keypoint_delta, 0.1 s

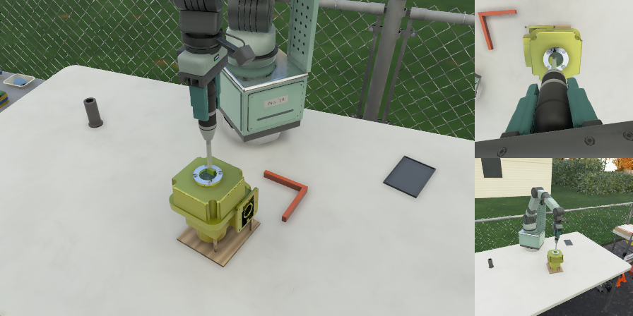R -60 435 665, 0 100 0, -42 0 -91, 36. Camera 810, 0 65 76, 100 0 0

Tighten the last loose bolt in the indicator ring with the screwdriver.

R492497499488500467511500533
